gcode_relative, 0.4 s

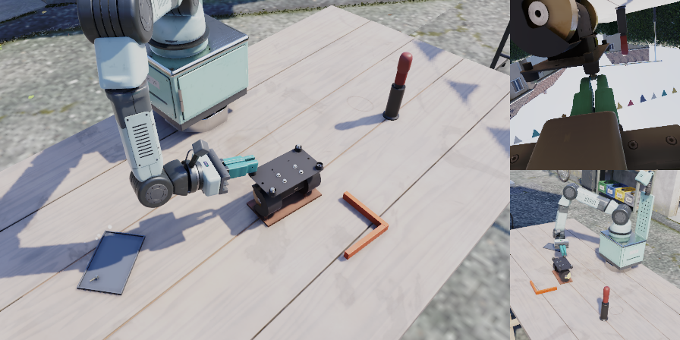R 373 -136 134, 30 93 -18, -95 31 0, 7. Camera 879 -612 814, -51 49 -71, 70 71 -1

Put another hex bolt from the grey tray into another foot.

G91 G1 X0.5 Y-0.8 Z-3.5 A0.0 B0.0 C0.0 S0.0
